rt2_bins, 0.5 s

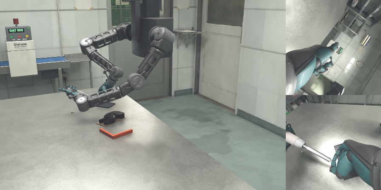R 397 -1 58, 54 40 -74, 11 -90 -41, 0, tips 18 40 106, 19 54 108, 7 44 63, -10 43 56. L 567 -59 197, -19 -62 76, -28 78 56, 0, tips 67 -94 80, 21 -34 70, 5 -30 60, -11 -29 56. Base. Camera 1125 1814 700, -48 -82 -30, -86 51 -1

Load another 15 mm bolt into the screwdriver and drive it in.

0 128 128 128 128 128 128 255 128 128 128 128 128 128 128 128 128 128 128 128 128 128 128 128 128 128 255 128 128 128 128 128 128 128 128 128 128 128 128 128 128 128
